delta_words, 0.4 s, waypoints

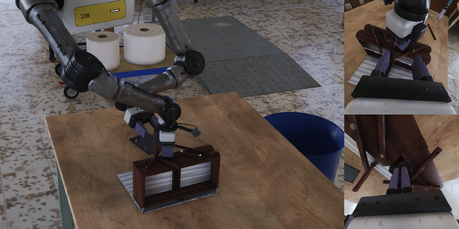R 6 997 1614, 1 100 0, -1 0 -100, 5. L -56 948 1691, 60 35 -72, -77 0 -64, 54. Base. Camera 1174, 1 46 89, 100 -2 0

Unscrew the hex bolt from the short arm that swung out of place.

R left 7 down 18 away 3 cw 37 close 5 L left 1 up 1 away 2 tipaway 0 B500500500
